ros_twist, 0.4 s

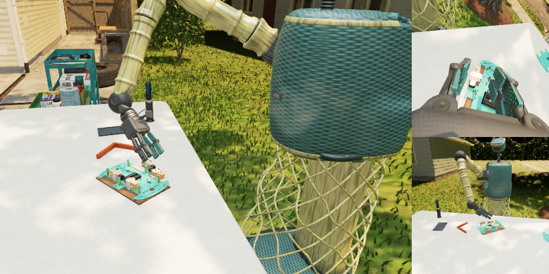R 638 -77 92, -38 65 -66, 73 65 22, 50. Base. Camera 777 937 599, -29 -87 -40, -95 31 3

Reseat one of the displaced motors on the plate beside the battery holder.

twist: {linear: {x: 0.001, y: 0.000, z: -0.010}, angular: {x: 0.00, y: 0.00, z: 0.00}}
gripper: {position: 0.050}
cmd_vel: {linear: {x: 0.000, y: 0.000}, angular: {z: 0.000}}
